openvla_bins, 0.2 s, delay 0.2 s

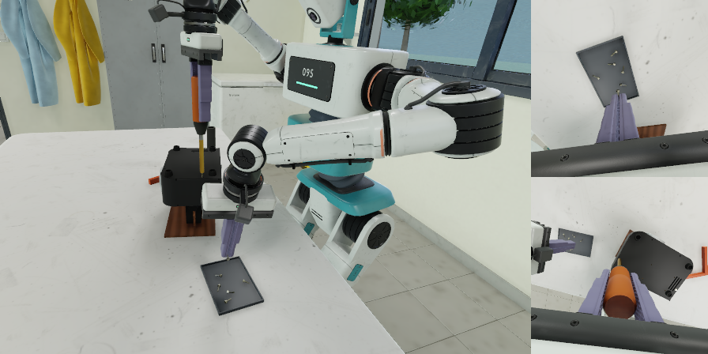R -144 -143 702, -7 91 41, -48 -39 79, 36. L -80 152 655, -21 76 61, -95 -3 -30, 2. Base. Camera 1257, 6 -91 -41

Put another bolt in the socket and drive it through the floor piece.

129 128 128 128 128 128 1 126 111 128 130 169 196 0 128 128 128
